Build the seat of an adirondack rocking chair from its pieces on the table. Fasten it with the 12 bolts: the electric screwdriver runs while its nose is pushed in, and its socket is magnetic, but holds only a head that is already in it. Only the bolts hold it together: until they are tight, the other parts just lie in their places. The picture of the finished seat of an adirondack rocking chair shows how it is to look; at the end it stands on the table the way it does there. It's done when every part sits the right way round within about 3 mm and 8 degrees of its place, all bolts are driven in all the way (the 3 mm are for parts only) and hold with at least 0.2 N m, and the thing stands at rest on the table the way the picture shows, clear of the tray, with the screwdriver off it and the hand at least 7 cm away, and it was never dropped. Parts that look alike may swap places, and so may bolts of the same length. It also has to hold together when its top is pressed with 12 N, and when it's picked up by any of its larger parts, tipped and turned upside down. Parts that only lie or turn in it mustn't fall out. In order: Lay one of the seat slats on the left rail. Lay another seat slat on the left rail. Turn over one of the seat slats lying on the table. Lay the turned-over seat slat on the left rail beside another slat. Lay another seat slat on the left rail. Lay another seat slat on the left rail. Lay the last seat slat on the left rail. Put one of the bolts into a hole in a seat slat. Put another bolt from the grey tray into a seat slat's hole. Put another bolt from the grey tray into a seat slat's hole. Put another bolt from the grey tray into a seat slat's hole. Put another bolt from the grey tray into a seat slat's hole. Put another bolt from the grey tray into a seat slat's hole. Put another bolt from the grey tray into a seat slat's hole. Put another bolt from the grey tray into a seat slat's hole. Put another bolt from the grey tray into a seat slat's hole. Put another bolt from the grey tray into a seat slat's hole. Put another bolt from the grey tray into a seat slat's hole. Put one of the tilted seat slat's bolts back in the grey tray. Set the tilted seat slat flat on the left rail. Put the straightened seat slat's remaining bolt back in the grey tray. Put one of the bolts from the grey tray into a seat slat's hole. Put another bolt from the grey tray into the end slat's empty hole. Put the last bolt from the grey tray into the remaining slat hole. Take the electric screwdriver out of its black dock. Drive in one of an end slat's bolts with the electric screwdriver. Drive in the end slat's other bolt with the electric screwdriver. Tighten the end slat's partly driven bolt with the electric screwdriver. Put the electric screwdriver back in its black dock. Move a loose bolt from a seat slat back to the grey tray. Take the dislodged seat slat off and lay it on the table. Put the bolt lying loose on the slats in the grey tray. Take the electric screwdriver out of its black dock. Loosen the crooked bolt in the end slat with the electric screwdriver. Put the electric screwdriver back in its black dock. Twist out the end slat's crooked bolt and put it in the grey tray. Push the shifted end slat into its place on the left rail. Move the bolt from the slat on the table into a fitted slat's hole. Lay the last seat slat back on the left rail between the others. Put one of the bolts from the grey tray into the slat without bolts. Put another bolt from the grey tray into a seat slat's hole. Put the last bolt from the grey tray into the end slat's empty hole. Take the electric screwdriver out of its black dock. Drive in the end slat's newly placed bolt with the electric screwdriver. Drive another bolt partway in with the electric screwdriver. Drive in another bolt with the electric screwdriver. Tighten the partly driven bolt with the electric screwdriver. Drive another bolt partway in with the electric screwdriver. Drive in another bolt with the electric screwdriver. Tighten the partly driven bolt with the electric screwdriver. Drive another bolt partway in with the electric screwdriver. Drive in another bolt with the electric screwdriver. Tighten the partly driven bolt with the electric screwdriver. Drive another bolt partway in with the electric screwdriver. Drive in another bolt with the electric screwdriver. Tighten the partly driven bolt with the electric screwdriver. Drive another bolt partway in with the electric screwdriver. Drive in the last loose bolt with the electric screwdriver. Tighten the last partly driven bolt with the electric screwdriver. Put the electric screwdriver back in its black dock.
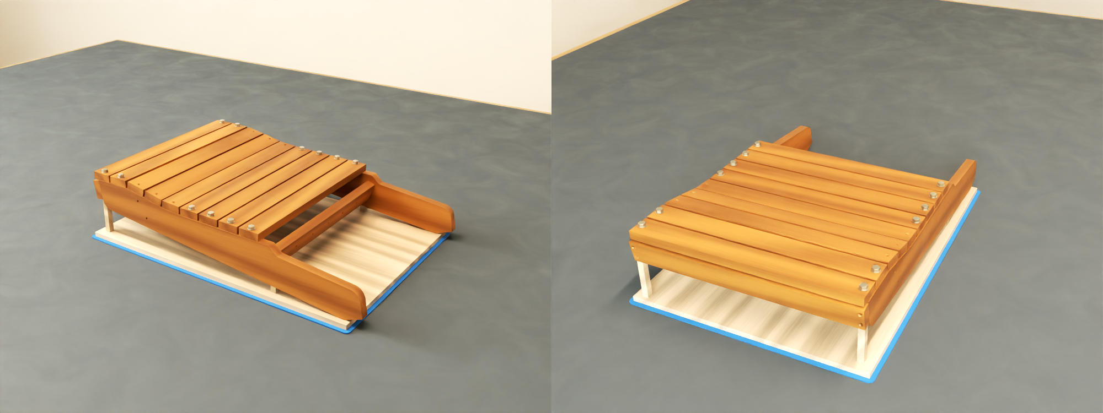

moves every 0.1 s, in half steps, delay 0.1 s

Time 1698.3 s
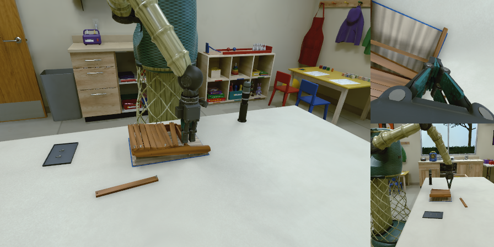C526 R504607442499600500535500406000e437456477

hold
hold
hold
hold
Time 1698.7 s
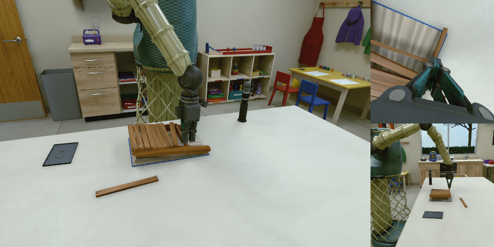C526 R504607442499600500535500406000e437456477

hold
hold
hold
hold
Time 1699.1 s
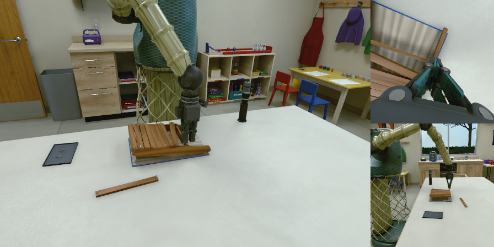C526 R504607442499600500535500406000e437456477

hold
hold
hold
hold
